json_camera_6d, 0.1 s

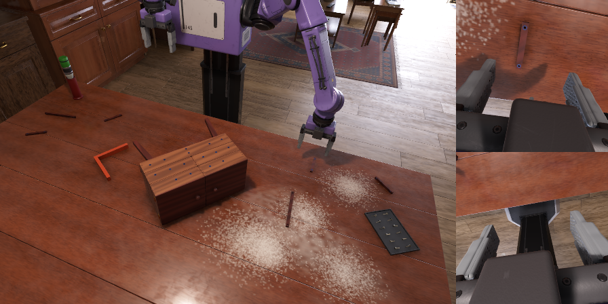R -248 -388 1042, -3 73 69, -93 -27 25, 94. L 316 -16 1058, -3 72 69, -92 -28 25, 90. Base. Camera 785, 3 -72 -69
{"right": {"position": [-0.248, -0.388, 1.042], "rotation": [-0.368, 0.631, -0.684, -0.930, -0.271, 0.250], "gripper": 0.094}, "left": {"position": [0.316, -0.016, 1.058], "rotation": [-0.379, 0.630, -0.677, -0.925, -0.284, 0.254], "gripper": 0.090}, "base": [0.000, 0.000, 0.000]}

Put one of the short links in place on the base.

{"right": {"position": [-0.249, -0.388, 1.042], "rotation": [-0.368, 0.631, -0.683, -0.930, -0.271, 0.250], "gripper": 0.094}, "left": {"position": [0.319, -0.008, 1.064], "rotation": [-0.379, 0.627, -0.681, -0.925, -0.280, 0.256], "gripper": 0.090}, "base": [0.000, 0.000, 0.000]}
